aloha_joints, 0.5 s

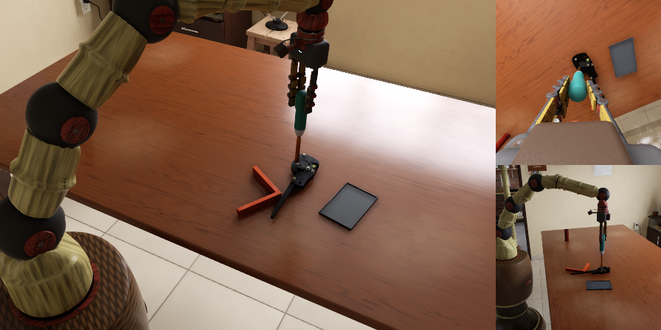R joints -6 30 12 63 1 75 6, 736 84 231, -1 3 -100, 0 -100 -3, 36. Torso joints 80. Base. Camera 56 -720 901, 41 64 -65, 84 -54 0
[-0.108, 0.529, 0.204, 1.103, 0.024, 1.305, 0.096, 0.27, 0.080, 0.000, 0.000, 0.000]

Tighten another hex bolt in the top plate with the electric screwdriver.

[-0.107, 0.530, 0.200, 1.100, 0.027, 1.312, 0.096, 0.16, 0.080, 0.000, 0.000, 0.000]
